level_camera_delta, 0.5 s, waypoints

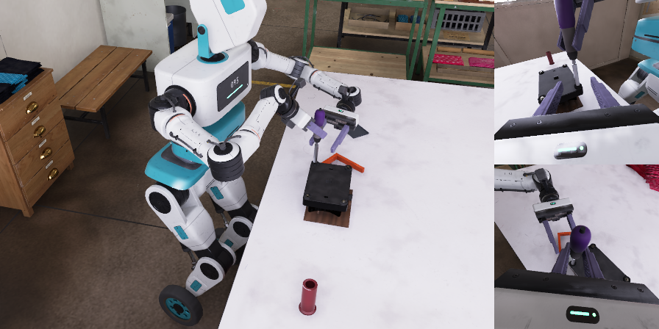R 234 890 1344, 63 70 34, 47 0 -88, 29. L 258 973 1386, -51 28 -81, -85 0 53, 70. Base. Camera 1883, 0 61 79, 100 0 0

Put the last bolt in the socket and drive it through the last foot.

R499508500500500500471 L500499500500500500500 B500500500
